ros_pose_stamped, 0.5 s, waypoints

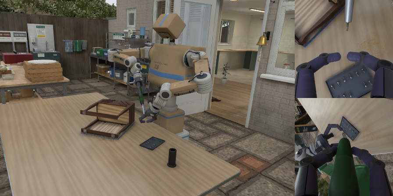R 305 41 244, 26 69 -68, -57 -46 -68, 23, tips 0 -19 145, 0 20 147. L 355 175 109, 0 -60 -80, -99 12 -9, 10, tips 0 14 130, 0 -13 130. Base. Camera 1123 1257 654, -56 -78 -28, -82 57 4
right_pose: {position: {x: 0.3047, y: 0.0412, z: 0.2439}, orientation: {x: -0.855, y: 0.330, z: 0.002, w: 0.400}}
right_gripper: {position: 0.0226}
right_thumb: {thumb_x: 0.0000, thumb_y: -0.0188, thumb_z: 0.1450}
right_index: {index_x: 0.0000, index_y: 0.0203, index_z: 0.1468}
left_pose: {position: {x: 0.3548, y: 0.1754, z: 0.1094}, orientation: {x: 0.619, y: -0.718, z: 0.242, w: 0.207}}
left_gripper: {position: 0.0102}
left_thumb: {thumb_x: 0.0000, thumb_y: 0.0137, thumb_z: 0.1296}
left_index: {index_x: 0.0000, index_y: -0.0131, index_z: 0.1303}
base: {forward: 0.0000, left: 0.0000, turn_left: 0.000}

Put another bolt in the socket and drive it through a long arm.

right_pose: {position: {x: 0.3188, y: -0.0237, z: 0.3304}, orientation: {x: -0.921, y: 0.370, z: -0.010, w: 0.120}}
right_gripper: {position: 0.0081}
right_thumb: {thumb_x: 0.0000, thumb_y: 0.0083, thumb_z: 0.1319}
right_index: {index_x: 0.0000, index_y: -0.0197, index_z: 0.1238}
left_pose: {position: {x: 0.3892, y: 0.2415, z: 0.0567}, orientation: {x: 0.786, y: -0.613, z: 0.052, w: 0.061}}
left_gripper: {position: 0.0101}
left_index: {index_x: 0.0000, index_y: -0.0130, index_z: 0.1303}
base: {forward: 0.0000, left: -0.0002, turn_left: 0.000}
